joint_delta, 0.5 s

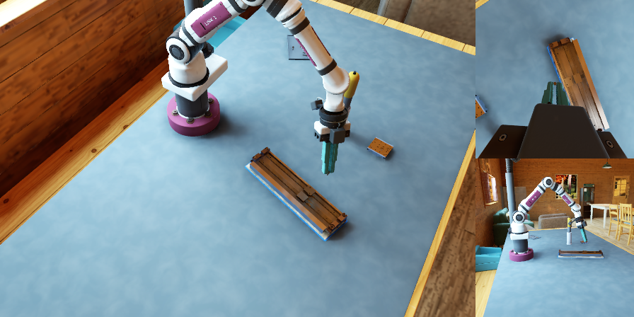R joints -6 38 99 -41 41 60, 475 -25 99, 23 -27 -94, -67 -74 5, 6. Camera 606 -670 946, -33 51 -80, 84 55 0

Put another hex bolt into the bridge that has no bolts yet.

R549634356385445621494
